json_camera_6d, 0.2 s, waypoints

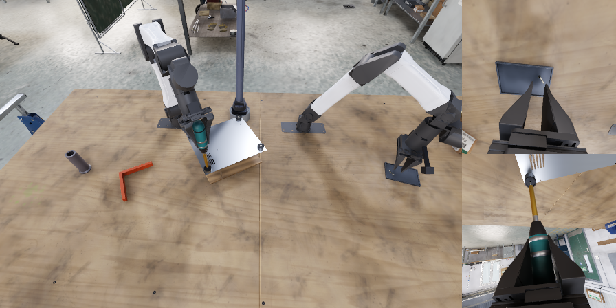R -89 -35 654, 34 92 18, 89 -38 25, 33. L 624 54 792, 4 62 78, -90 -32 30, 22. Camera 719, -4 -62 -78
{"right": {"position": [-0.089, -0.035, 0.654], "rotation": [-0.303, -0.078, 0.950, 0.890, -0.378, 0.253], "gripper": 0.033}, "left": {"position": [0.624, 0.054, 0.792], "rotation": [-0.431, 0.716, -0.549, -0.902, -0.316, 0.295], "gripper": 0.022}}

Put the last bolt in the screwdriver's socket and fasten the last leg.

{"right": {"position": [-0.089, -0.035, 0.654], "rotation": [-0.302, -0.077, 0.950, 0.891, -0.378, 0.252], "gripper": 0.023}, "left": {"position": [0.623, 0.052, 0.793], "rotation": [-0.383, 0.732, -0.563, -0.923, -0.281, 0.264], "gripper": 0.022}}
